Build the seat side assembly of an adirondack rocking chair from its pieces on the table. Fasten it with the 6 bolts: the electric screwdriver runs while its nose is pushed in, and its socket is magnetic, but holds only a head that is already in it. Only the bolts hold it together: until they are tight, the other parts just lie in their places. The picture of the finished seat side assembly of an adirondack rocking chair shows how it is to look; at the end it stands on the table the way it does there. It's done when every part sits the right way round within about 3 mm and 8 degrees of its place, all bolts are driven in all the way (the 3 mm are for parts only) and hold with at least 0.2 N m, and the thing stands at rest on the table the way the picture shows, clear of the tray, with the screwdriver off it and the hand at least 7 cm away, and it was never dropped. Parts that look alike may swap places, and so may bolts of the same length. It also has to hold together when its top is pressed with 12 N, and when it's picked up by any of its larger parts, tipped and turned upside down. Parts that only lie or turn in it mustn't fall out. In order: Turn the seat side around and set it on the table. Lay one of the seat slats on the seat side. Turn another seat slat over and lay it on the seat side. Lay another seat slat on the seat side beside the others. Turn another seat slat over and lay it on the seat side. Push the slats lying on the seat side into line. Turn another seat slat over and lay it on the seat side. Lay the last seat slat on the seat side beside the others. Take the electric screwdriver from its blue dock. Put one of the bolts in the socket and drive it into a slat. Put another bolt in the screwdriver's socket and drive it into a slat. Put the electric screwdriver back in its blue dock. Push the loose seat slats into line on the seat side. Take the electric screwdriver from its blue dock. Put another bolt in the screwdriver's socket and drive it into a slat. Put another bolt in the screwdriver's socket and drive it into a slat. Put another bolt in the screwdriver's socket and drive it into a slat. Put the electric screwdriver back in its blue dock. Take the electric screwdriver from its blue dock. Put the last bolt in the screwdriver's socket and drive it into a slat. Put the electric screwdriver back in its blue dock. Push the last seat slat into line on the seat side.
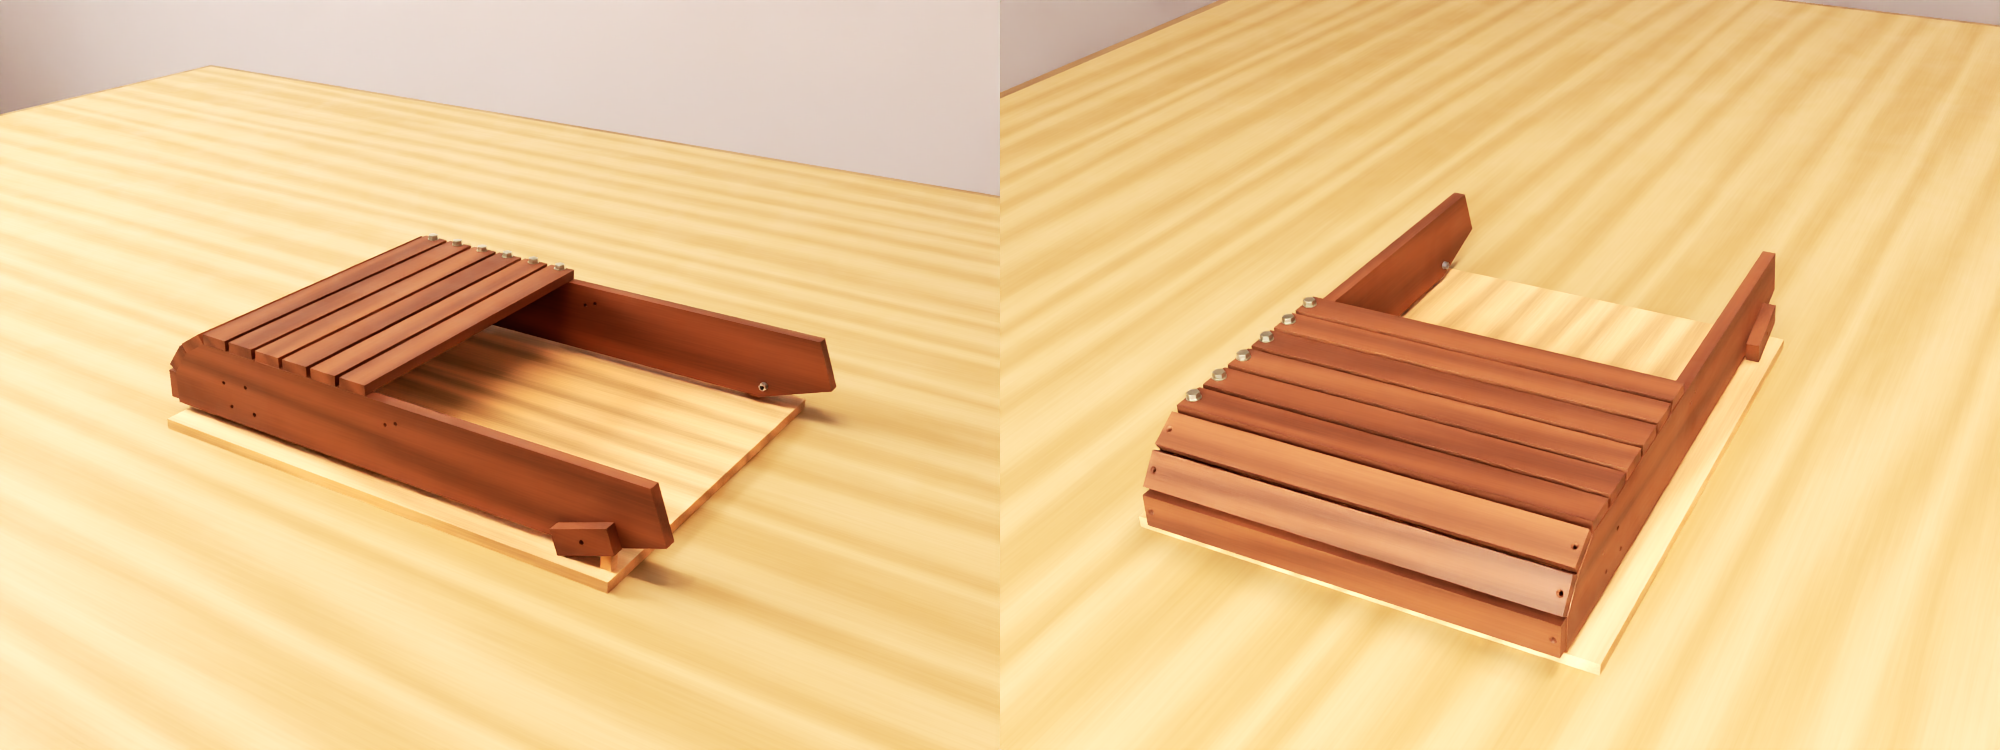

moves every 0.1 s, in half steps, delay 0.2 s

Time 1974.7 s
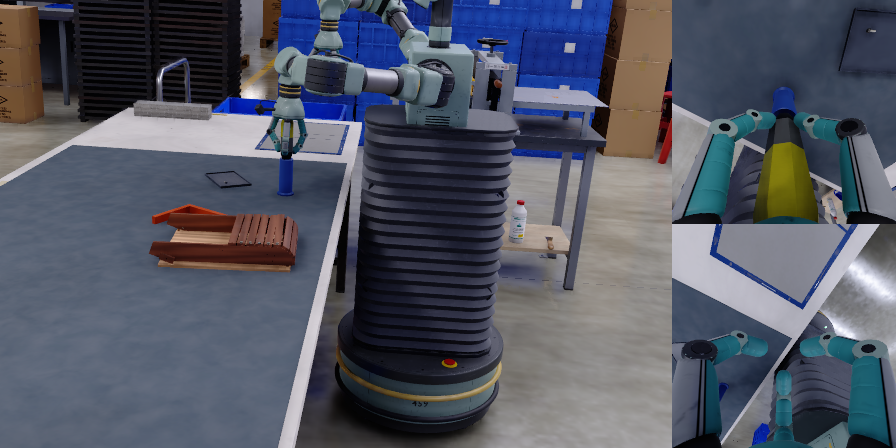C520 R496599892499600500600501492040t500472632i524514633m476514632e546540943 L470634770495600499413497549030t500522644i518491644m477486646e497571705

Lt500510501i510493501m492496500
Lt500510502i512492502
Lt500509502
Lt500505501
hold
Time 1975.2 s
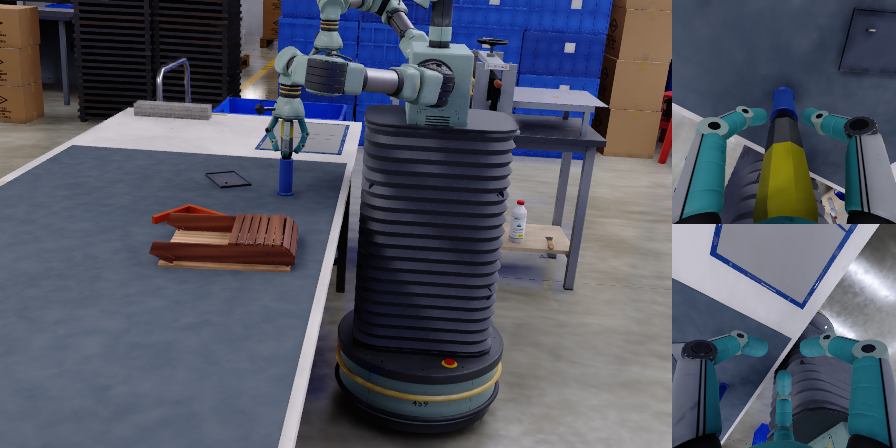C520 R496599892499600500600501492040t500472632i524514633m476514632e546540943 L471634770496600499413497549053t500534646i529483646m469482646e497571705

Lt500502500
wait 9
L501498502
L501496502
L503490503502500496500
L504484502502500493500
L505484503501500492500
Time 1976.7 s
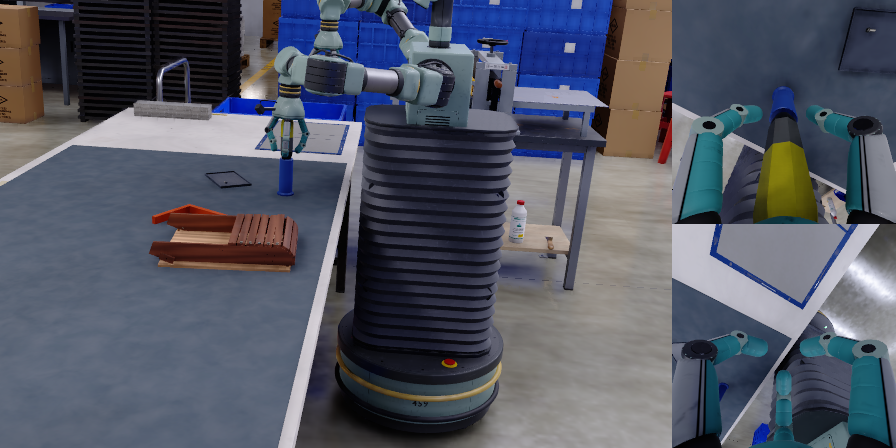C520 R496599892499600500600501492040t500472632i524514633m476514632e546540943 L470634770496600499413497549057t500537646i531482646m468482646e497571705

L504488502502500493500
L504498502
L503508500
L503514497
L502512499
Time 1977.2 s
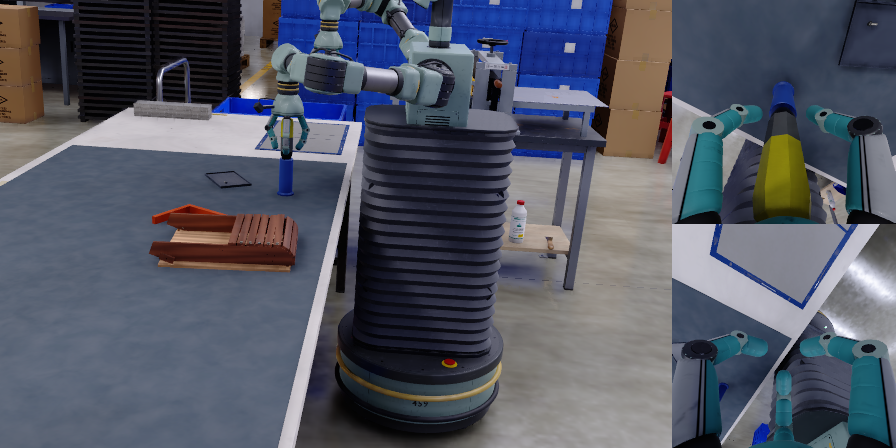C520 R496599892499600500600501492040t500472632i524514633m476514632e546540943 L471632771500600500413500549057t500537646i531482646m468482646e497571706

L502508499
hold
Lt500497500i497502500m503501500
Lt500489500i490506500m509505500
Lt500489500
Lt500489500i490506500m509506500
